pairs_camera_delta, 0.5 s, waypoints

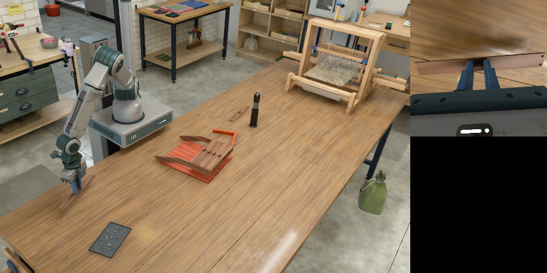R -528 215 1513, -4 84 55, 30 -51 80, 17. Base. Camera 1863, 4 -83 -55

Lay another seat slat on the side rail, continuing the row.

position x=+117 y=-101 z=+13 rotation rx=+1.4 ry=-28.5 rz=-19.2 grip=-17 | base forward=+0 left=+0 turn_left=+0.0
